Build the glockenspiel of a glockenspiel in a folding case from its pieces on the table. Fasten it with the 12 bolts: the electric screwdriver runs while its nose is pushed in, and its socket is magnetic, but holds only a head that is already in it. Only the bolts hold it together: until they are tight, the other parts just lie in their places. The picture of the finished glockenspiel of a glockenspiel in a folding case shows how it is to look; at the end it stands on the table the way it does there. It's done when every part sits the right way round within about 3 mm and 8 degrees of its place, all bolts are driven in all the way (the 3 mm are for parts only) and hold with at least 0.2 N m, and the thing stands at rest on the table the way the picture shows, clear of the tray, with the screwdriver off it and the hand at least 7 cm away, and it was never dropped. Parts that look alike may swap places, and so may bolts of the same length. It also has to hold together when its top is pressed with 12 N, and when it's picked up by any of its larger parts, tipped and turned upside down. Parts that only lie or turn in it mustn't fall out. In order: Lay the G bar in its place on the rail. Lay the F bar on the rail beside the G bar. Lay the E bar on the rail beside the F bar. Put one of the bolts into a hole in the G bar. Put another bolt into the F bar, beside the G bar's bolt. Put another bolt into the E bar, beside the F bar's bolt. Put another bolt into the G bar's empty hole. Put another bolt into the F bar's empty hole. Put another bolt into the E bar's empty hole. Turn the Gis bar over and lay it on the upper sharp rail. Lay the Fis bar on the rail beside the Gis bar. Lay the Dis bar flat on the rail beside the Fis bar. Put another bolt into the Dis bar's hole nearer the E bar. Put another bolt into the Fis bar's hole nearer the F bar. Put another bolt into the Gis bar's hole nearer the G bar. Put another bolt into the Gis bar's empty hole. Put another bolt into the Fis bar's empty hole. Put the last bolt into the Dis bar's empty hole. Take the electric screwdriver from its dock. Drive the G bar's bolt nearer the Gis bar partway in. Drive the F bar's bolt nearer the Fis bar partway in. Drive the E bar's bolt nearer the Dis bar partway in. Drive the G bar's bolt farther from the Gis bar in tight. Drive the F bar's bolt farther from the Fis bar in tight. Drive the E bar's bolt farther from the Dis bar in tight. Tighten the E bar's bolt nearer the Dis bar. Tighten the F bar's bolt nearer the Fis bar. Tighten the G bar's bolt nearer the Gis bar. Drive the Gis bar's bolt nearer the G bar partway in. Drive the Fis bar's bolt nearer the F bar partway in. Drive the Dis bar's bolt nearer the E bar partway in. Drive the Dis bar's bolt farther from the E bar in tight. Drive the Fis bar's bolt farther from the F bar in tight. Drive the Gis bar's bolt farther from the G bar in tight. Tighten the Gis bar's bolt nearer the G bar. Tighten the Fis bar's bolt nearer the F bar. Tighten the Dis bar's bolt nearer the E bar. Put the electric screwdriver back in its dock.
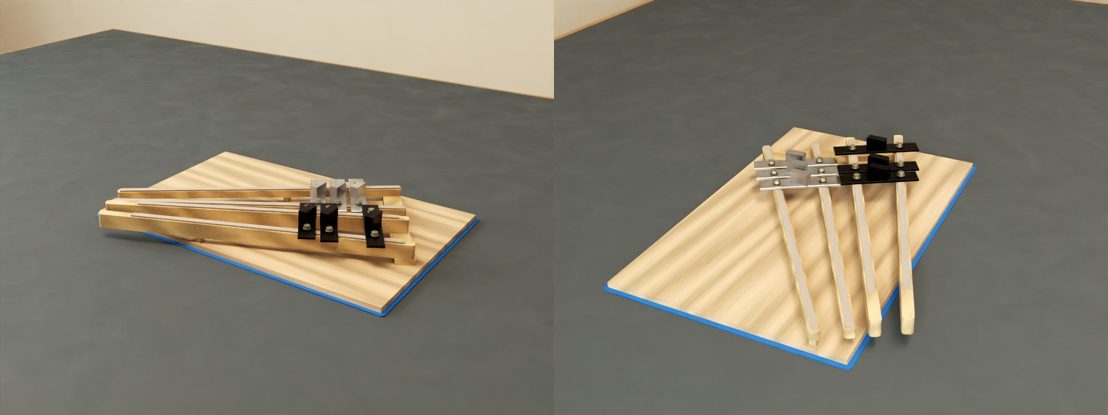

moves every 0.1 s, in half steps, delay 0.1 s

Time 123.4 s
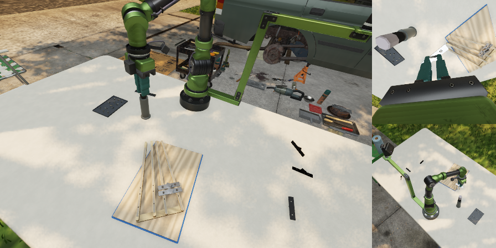C544 R470589373499600501571501430017e521511428

R543542432497478500500
R537540427499480502500
R532540423500480500500
R530542419498482499500
R529542418498484499500
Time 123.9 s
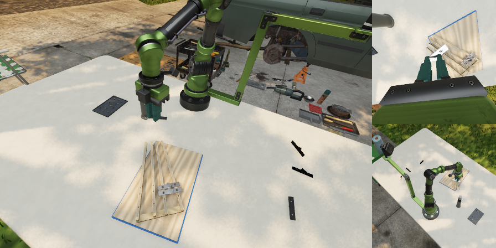C544 R481601354499600500584501446017e527516411

R528542415499484502500
R527542414499486502500
R525542413498486499500
R526542411498488499500e506554434
R528542413497488500500
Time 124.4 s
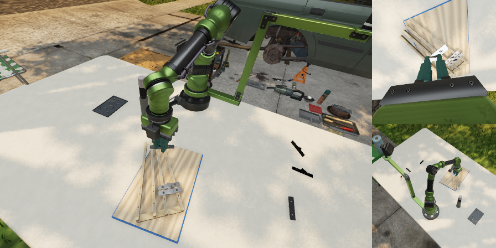C544 R488613330500600500591500458017e530527392

R528542413499488502500
R525544413499490502500
R524544420497492500500
R520540432498492499500
R516534444498494499500
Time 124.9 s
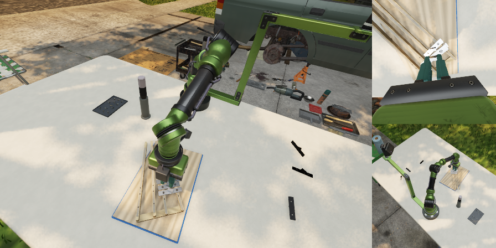C544 R496625308500600500594500467017e529544375

R508530463499496502500
R505526481
R502520491
R500514497
R500510500
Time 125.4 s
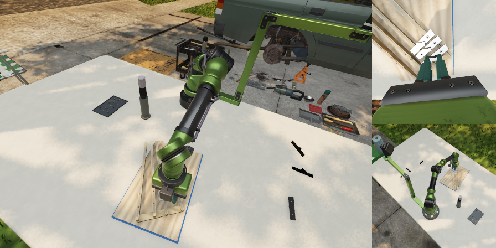C544 R498633301499600500595501470017e528554370

R499506502
hold
R500500500
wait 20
R500502500
R499504502
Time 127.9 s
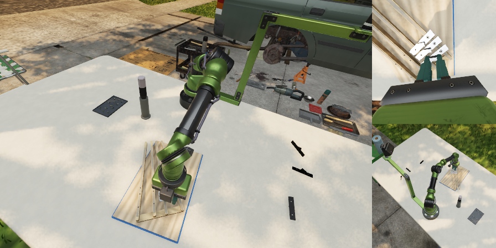C544 R498634301499600500595501470017e528554369

R500508503
R500508503
R500508503
R500506500
R500504500
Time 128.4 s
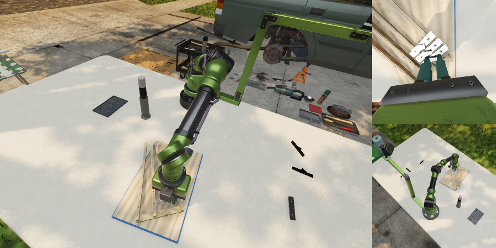C544 R498636301499600500595501470017e528554369

hold
hold
hold
Re488494503
hold
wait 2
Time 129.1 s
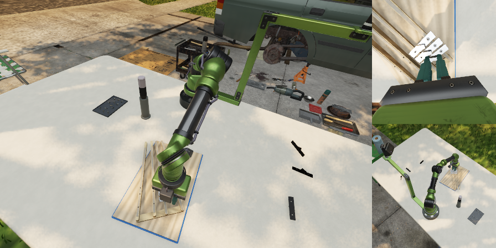C544 R498636301499600500595501470017e526554370

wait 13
R500502500500500500515
R500502500500500500509
hold
hold
hold
hold
hold
hold
hold
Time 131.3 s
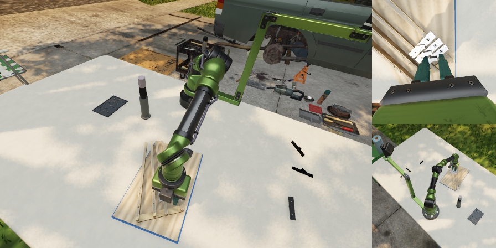C544 R498636301499600500595501470026e526554369

hold
hold
hold
hold
hold
Re490496503
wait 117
R500498500
R500494500
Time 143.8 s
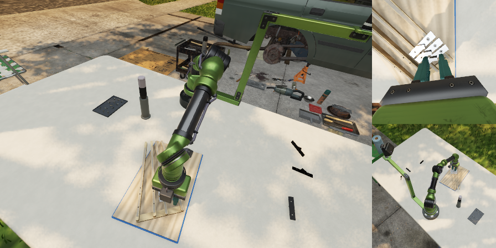C544 R498636301499600500595501470026e525553370

R500490500
R500486500
R499480502
R495474506498502499500
R488470516497506498487
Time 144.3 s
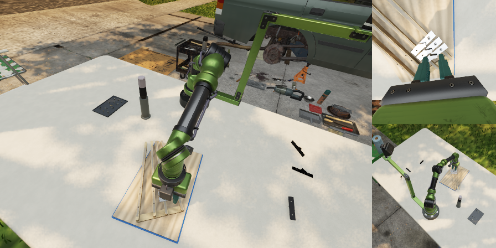C544 R498632302499600500595501470026e525552371

R478468528495512496500
R467466543492520497500
R458466556489526494500
R452464564488528493500
R448464566489530491500
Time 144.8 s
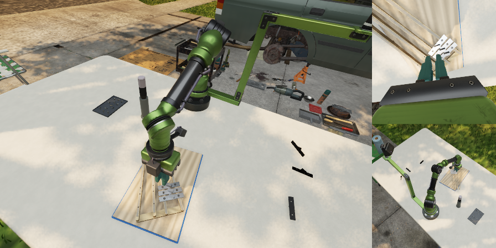C544 R489623313503600492589494454013e523539379

R448464566487532490500
R449464565487532490500
R449464565489534489500e486462550
R449464565488534486500
R449464565487534485500
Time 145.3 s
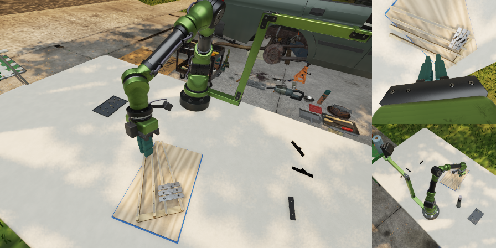C544 R475613331508597478569479431013e519525394

R449462565488536483500
R451462563489536481500
R451464563488536480500
R452464561489536479500
R450464560489536476500
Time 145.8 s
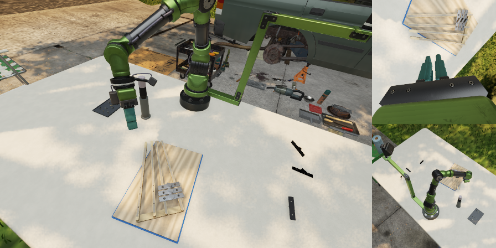C544 R462603348514591462537460416013e513518407

R450464560489536476500
R449464562488538473500
R448468563488538470500
R445476564489536469500
R445490564490536467500e455518490
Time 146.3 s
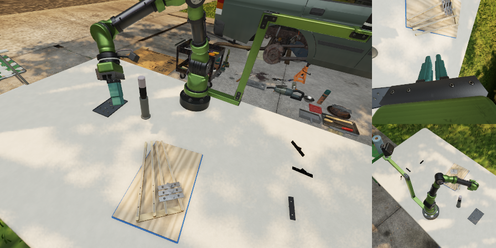C544 R448593365520582446494446416013e506516414

R446508562490534467500
R448526561490532467500
R449538559492530465500
R450548560492528465500
R449552559493526467500
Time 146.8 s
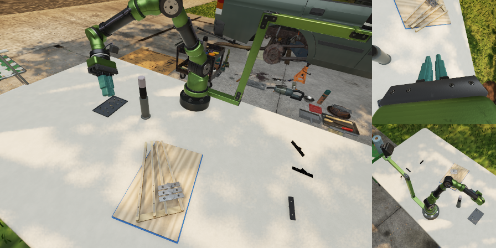C544 R433599382526569432452448429013e489524412

R449552559493526467500
R449552559493524467500
R449550559493522467500
R451548556495520468500
R453548557496518466500
